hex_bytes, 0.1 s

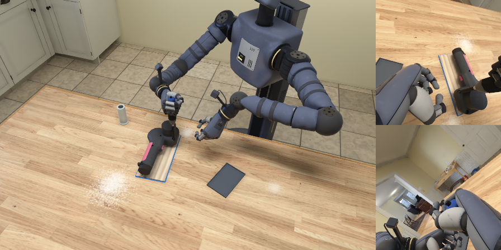R -5 740 855, 89 -3 -46, -46 -7 -89, 0, tips 36 65 102, 20 38 69, 6 36 70, -9 30 65, -22 29 64. L 41 865 847, -61 65 46, 26 -38 88, 3, tips 18 -33 106, 18 -60 108, 6 -43 74, -10 -41 66, -21 -39 60. Base. Camera 1016, 0 70 71, 100 0 0

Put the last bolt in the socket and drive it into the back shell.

7F57FE805800800800FFF7FA7F37FF8008008008008008008008008008137FE7FF800800800800800800F57800800800800800800800800800800800800800800800800800800
